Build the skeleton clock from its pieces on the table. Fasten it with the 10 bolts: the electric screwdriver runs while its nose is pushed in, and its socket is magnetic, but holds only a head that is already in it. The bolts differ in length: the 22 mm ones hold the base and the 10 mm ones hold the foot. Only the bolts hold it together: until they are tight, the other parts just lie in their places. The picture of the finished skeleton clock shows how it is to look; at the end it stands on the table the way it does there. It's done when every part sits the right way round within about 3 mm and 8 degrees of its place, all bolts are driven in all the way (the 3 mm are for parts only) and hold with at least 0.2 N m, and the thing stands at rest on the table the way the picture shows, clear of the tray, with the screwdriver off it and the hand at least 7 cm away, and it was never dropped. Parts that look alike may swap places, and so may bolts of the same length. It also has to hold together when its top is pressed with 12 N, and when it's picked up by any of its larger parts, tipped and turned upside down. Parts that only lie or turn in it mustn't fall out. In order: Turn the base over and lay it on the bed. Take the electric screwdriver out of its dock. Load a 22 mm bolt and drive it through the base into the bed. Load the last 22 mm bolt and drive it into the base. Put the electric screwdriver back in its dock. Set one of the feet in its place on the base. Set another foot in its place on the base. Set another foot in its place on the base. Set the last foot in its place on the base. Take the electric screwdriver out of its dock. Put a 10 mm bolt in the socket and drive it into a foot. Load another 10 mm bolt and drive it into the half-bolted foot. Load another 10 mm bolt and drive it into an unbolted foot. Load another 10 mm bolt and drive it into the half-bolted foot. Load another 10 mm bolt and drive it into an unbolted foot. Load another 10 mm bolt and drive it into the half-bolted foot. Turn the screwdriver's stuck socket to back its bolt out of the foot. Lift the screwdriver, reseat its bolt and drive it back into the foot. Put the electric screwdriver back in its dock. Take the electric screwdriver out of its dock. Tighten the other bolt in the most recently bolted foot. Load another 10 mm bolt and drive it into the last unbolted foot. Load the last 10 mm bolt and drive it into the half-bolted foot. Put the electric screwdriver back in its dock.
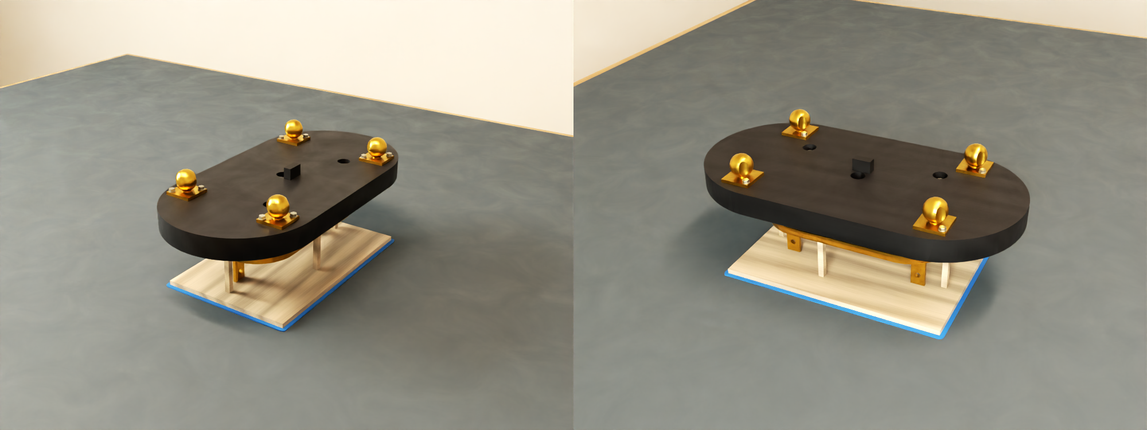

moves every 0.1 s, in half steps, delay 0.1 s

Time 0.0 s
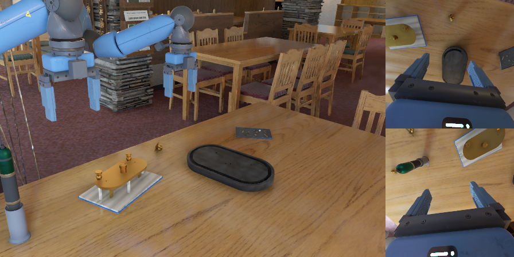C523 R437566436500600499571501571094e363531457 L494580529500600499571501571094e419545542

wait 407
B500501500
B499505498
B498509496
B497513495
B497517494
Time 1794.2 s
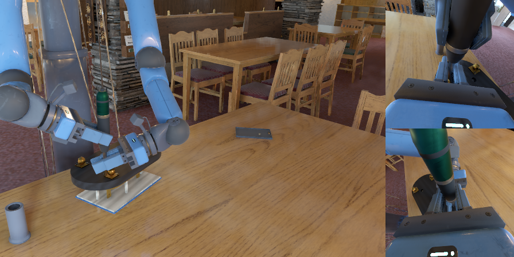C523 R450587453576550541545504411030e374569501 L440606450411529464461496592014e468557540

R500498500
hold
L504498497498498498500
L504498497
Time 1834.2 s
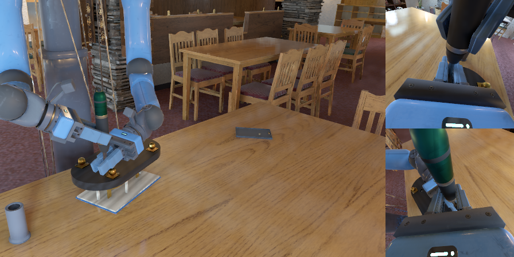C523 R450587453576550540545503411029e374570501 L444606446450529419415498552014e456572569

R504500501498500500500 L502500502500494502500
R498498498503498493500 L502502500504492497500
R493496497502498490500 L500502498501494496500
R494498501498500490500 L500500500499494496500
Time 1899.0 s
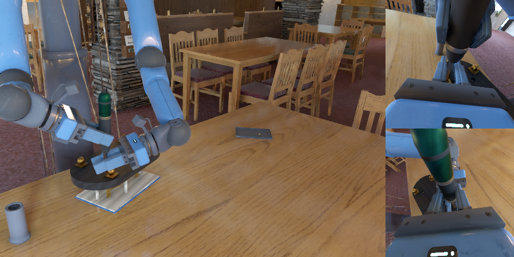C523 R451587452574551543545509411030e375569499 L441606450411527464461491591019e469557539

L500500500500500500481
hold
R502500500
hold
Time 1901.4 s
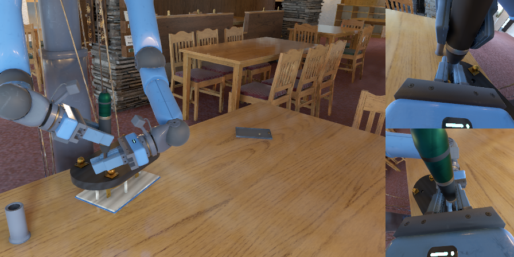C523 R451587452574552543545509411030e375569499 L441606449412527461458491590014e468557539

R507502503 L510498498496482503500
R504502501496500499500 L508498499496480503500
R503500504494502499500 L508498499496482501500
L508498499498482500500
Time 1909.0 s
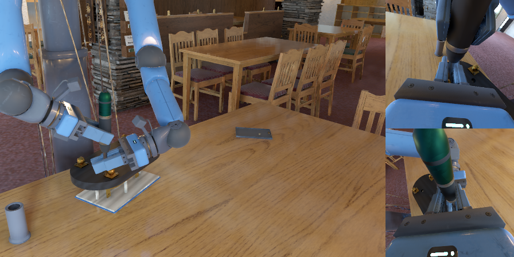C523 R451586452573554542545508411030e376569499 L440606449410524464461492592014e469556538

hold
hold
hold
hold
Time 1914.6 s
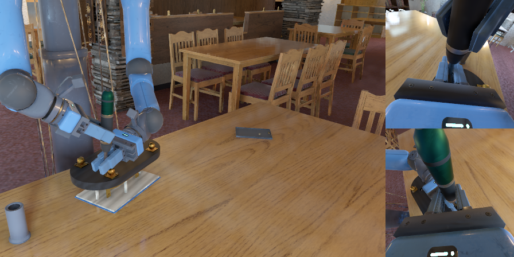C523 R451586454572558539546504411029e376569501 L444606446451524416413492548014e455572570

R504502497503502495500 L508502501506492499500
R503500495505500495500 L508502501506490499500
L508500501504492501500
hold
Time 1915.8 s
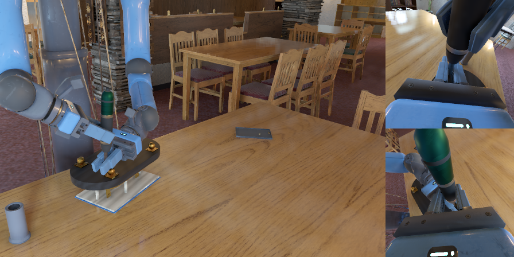C523 R451586453572557540545505411029e376569501 L444606446457526414410491542014e454572572

hold
hold
hold
hold
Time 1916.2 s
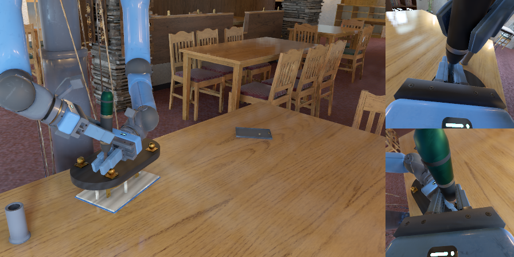C523 R451586453572556540545505411030e375569501 L444606446457527414410491542014e454573572

hold
hold
hold
hold
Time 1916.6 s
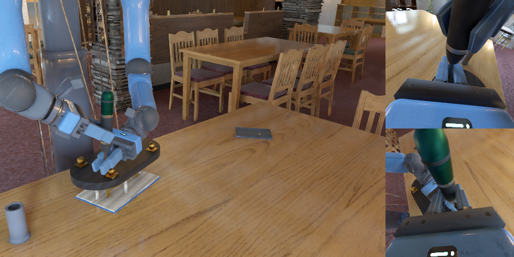C523 R451586453572557540545505411030e376569501 L444606446457526414410491542014e454573572

hold
hold
hold
hold
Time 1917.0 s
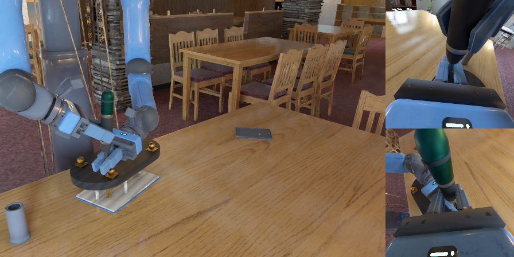C523 R451586453573556540545505411030e376569501 L444606446457526414410491542014e454572572

hold
hold
hold
L507500503502498500500
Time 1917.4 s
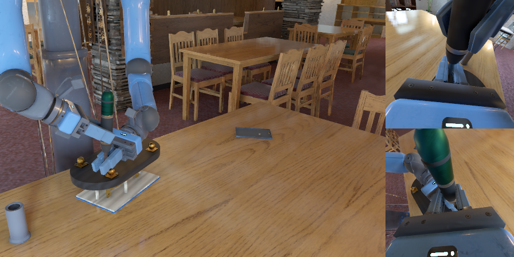C523 R451586453572557540545505411030e376569501 L444606446457526414410491543014e454572572

hold
hold
hold
hold
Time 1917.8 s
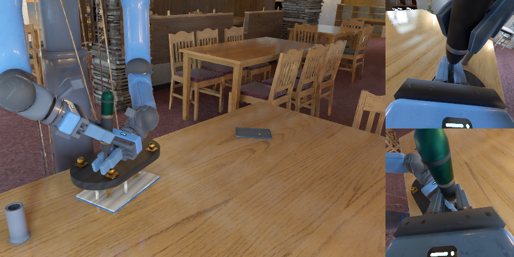C523 R452586453572556540545505411030e376569501 L444606446457527414410491542014e454573572

hold
hold
hold
hold
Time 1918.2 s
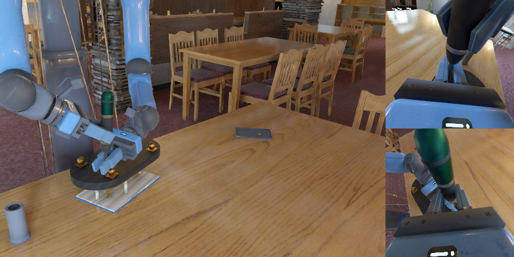C523 R452586453572556540545505411030e376569500 L444606446457527414410491542014e454573572

hold
hold
hold
hold
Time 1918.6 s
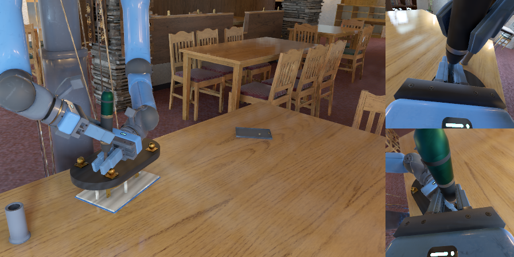C523 R451586453572556540545505411030e375569501 L444606446457527414410491542014e454573572

hold
hold
hold
hold
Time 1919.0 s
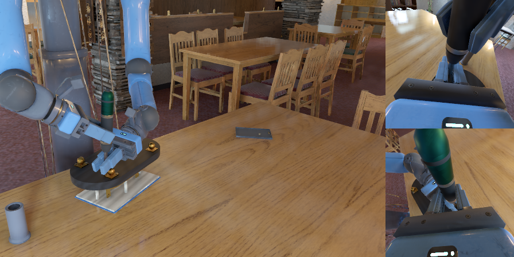C523 R452586453572556540545505411030e376569501 L444606446457527414410491542014e454573572

hold
hold
hold
hold
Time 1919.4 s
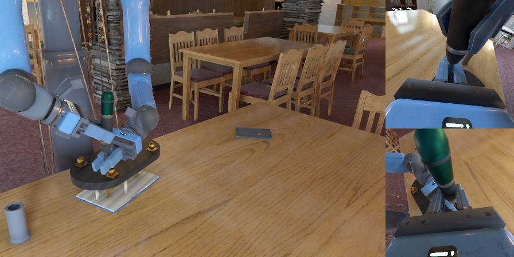C523 R451586453572556540545505411029e376569501 L444606446457527414410491542014e454573572

hold
hold
hold
hold
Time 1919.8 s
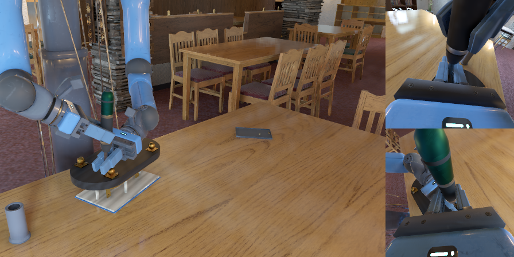C523 R451586453573556540545505411030e375569501 L444606446457527414410491542014e454573572

hold
R504500499 L507502503500500500514
L507502503500500500506
hold
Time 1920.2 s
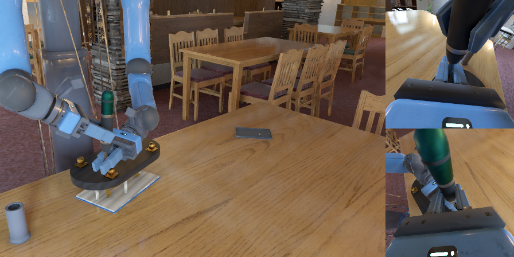C523 R452586453572556540545505411030e376569500 L444606446457526414410491542014e454573572

R504504499
R504502499
hold
L498500498500500500504
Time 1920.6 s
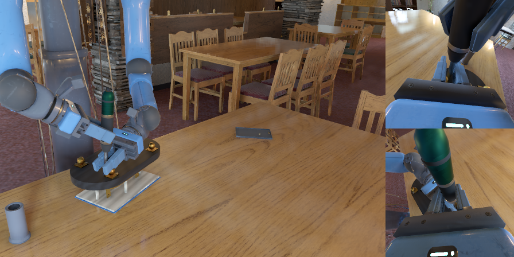C523 R452586453572557540545505411030e376569501 L445606446457526414410491542020e454573573

L501498504
L508496511500500500508
L511494517
L511494519500500500505
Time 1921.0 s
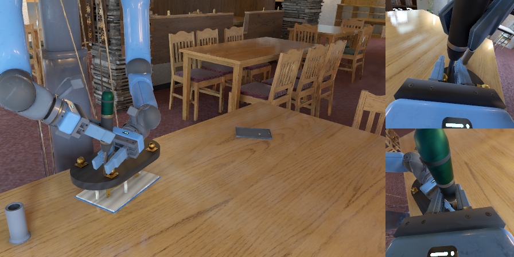C523 R452586453572556540545505411030e375569501 L446605448457526414410491542028e454573574

L511496521
L511494521500500500510
L514492524
L517490530500500500507
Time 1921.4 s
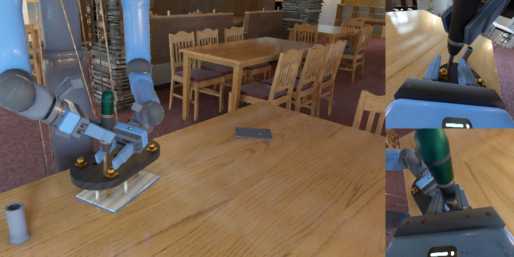C523 R452586454572556540546505411029e376569501 L448604453457527414410491542043e454573578

L517488530
L514490528
L509494517
L503498506
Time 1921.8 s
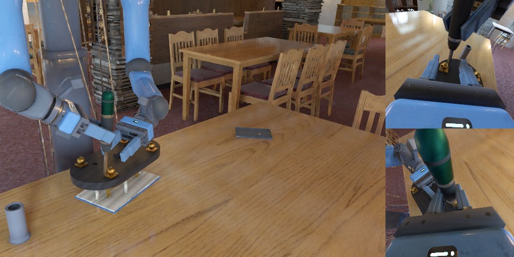C523 R452586453573556540545505411030e375569501 L451602459457527414410491542050e453574584

hold
hold
hold
hold
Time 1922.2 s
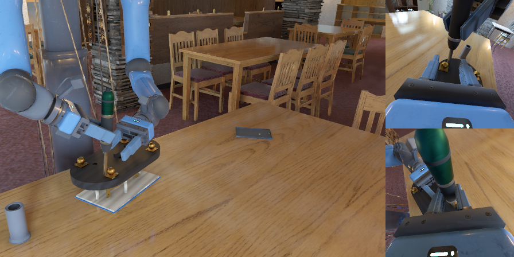C523 R452586453572556540545505411029e376569500 L452601459457527414410491542050e452574585

hold
hold
R502500498
R501500496500500500500
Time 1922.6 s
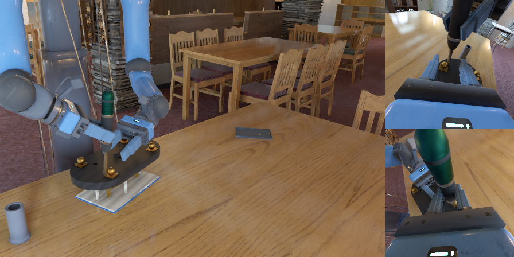C523 R452586454573556540545505411030e375569501 L451601459457527414410491542050e452574585

R501500494
R499498494500500500500
R499498494500500498516
L500500500
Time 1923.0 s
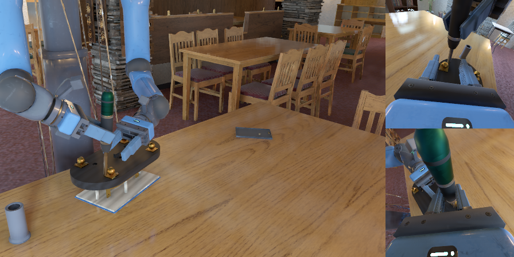C523 R452586453572556541545507411029e376569500 L452602459457527414410491542050e452574585

hold
hold
hold
hold
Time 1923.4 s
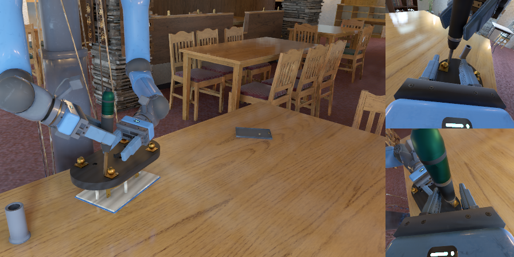C523 R452586452573555541545506411046e376569499 L452602459457527414410491542050e452574585

hold
hold
R500502500
R500504502502500498500
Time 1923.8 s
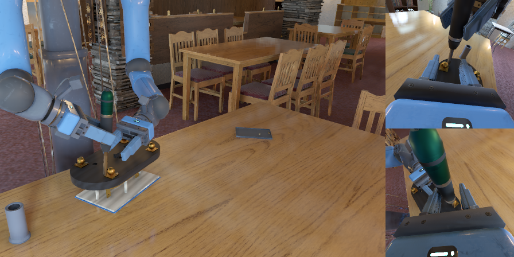C523 R452586452573555540545506411046e376569500 L452602459457527414410491542050e452574585

R500506502503500495500
R500508502503500495500
R500508500501500496500
hold
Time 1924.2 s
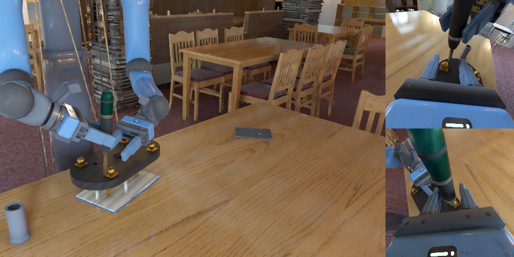C523 R452587453574552542545506411046e375569500 L452602459457527414410491542050e452574585

hold
hold
hold
hold
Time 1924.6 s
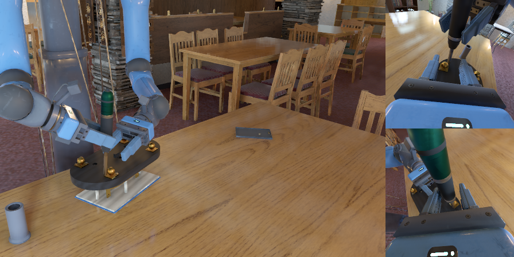C523 R452588452575552541545506411046e375569500 L452602459457527414410491542050e452574585

hold
hold
hold
hold
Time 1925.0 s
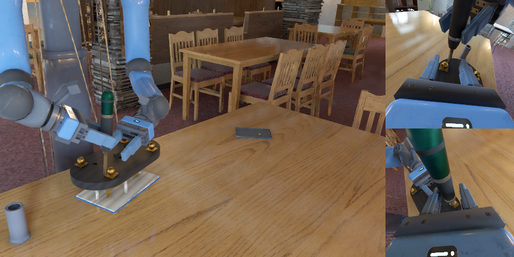C523 R452588452575552541545506411046e375569500 L452602459457527414410491542050e452574585

hold
hold
hold
hold
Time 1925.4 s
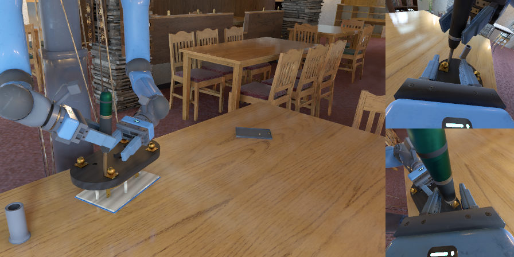C523 R452588452575552541545506411046e375569500 L452602459457527414410491542050e452574585

hold
hold
hold
hold
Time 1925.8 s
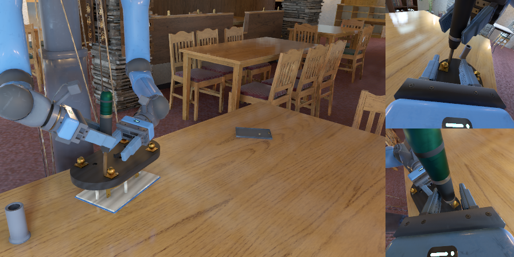C523 R452588452575552541545506411046e375569500 L452602459457527414410491542050e452574585

hold
hold
hold
hold
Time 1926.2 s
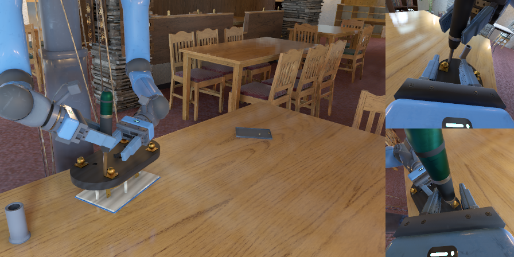C523 R452588452575552541545506411046e375569500 L452602459457527414410491542050e452574585

hold
hold
hold
hold
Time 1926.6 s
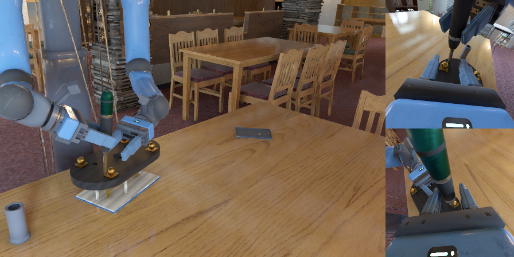C523 R452588452575552541545506411046e375569500 L452602459457527414410491542050e452574585

hold
hold
hold
hold
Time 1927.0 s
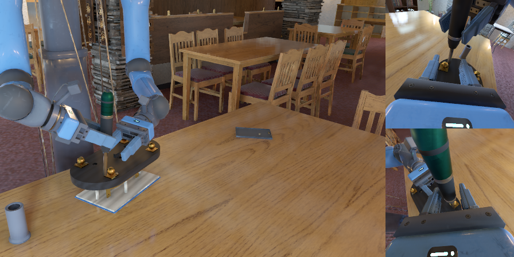C523 R452588452575552541545506411046e375569500 L452602459457527414410491542050e452574585

hold
hold
hold
hold
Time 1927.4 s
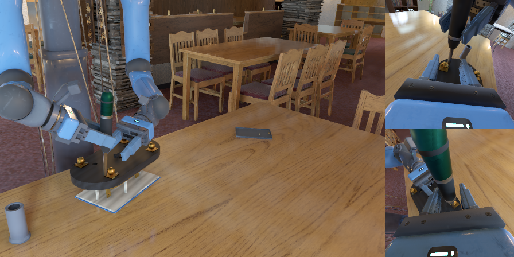C523 R452588452575552541545506411046e375569500 L452602459457527414410491542050e452574585

hold
hold
hold
hold
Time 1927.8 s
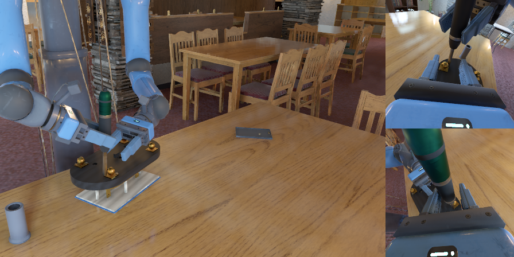C523 R452588452575552541545506411046e375569500 L452602459457527414410491542050e452574585

hold
hold
hold
hold
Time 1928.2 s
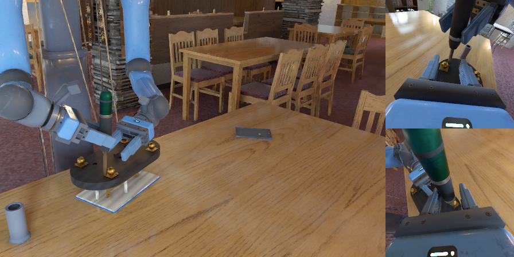C523 R452588452575552541545506411046e375569500 L452602459457527414410491542050e452574585

hold
hold
hold
hold
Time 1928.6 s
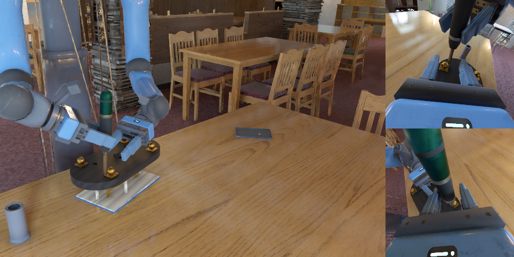C523 R452588452575552541545506411046e375569500 L452602459457527414410491542050e452574585

hold
hold
hold
hold
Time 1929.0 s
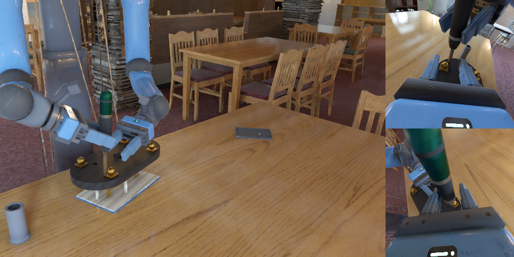C523 R452588452575552541545506411046e375569500 L452602459457527414410491542050e452574585

hold
hold
hold
hold
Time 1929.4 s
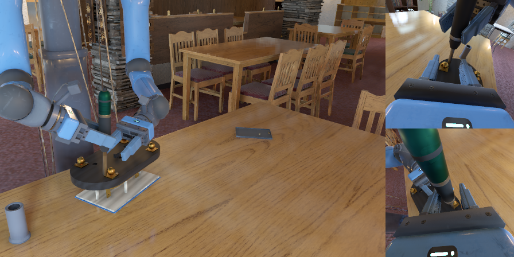C523 R452588452575552541545506411046e375569500 L452602459457527414410491542050e452574585

hold
hold
hold
hold
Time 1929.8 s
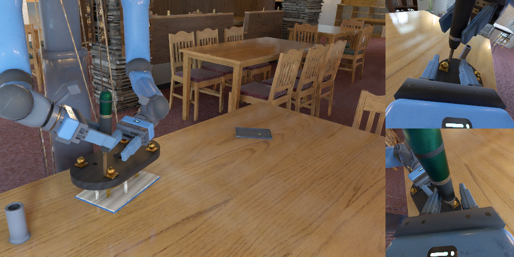C523 R452588452575552541545506411046e375569500 L452602459457527414410491542050e452574585

hold
hold
hold
hold
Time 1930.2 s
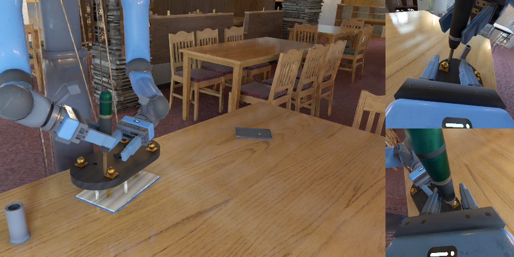C523 R452588452575552541545506411046e375569500 L452602459457527414410491542050e452574585

hold
hold
hold
hold
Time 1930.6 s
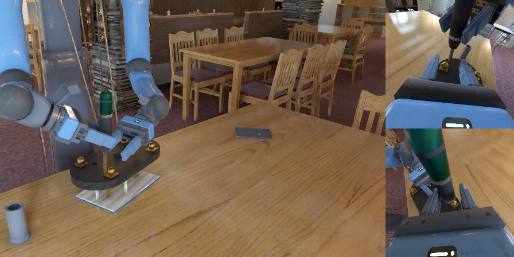C523 R452588452575552541545506411046e375569500 L452602459457527414410491542050e452574585

hold
hold
hold
hold
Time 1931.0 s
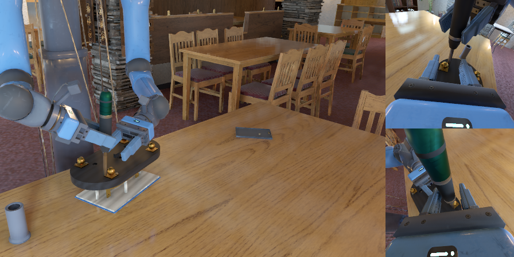C523 R452588452575552541545506411046e375569500 L452602459457527414410491542050e452574585

hold
hold
hold
hold
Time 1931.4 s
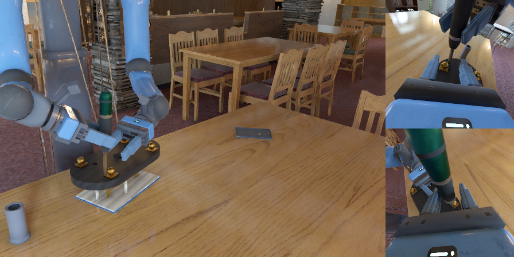C523 R452588452575552541545506411046e375569500 L452602459457527414410491542050e452574585

hold
hold
hold
hold
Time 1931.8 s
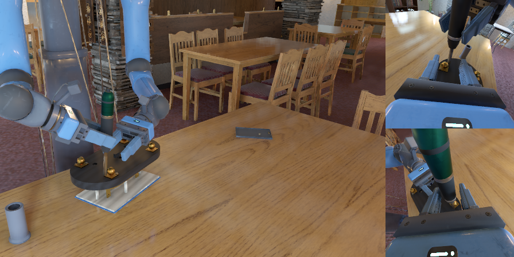C523 R452588452575552541545506411046e375569500 L452602459457527414410491542050e452574585

hold
hold
hold
hold
